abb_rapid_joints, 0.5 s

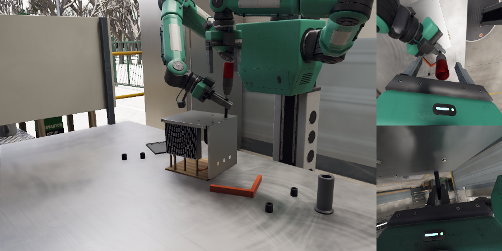R joints 119 0 -146 90 -146 -57 -125, 497 110 231, -50 70 -51, -82 -56 4, 10. L joints 109 33 -90 109 -71 94 147, 505 97 353, -1 -1 -100, -94 33 0, 86. Torso joints 615. Camera 1343 865 438, -64 -73 -24, -75 67 -3
T_ROB_R: MoveAbsJ [119.5,0.3,-146.2,89.8,-146.2,-56.6,-125.0], vmax, fine, tool0;
T_ROB_R: g_MoveTo 9.7;
T_ROB_L: MoveAbsJ [109.4,33.2,-90.5,109.2,-71.2,94.0,147.2], vmax, fine, tool0;
T_ROB_L: g_MoveTo 86.1;
Set_torso [615.3];

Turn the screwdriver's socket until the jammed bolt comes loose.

T_ROB_R: MoveAbsJ [119.4,0.4,-146.0,90.0,-146.0,-56.3,-125.2], vmax, fine, tool0;
T_ROB_R: g_MoveTo 0.0;
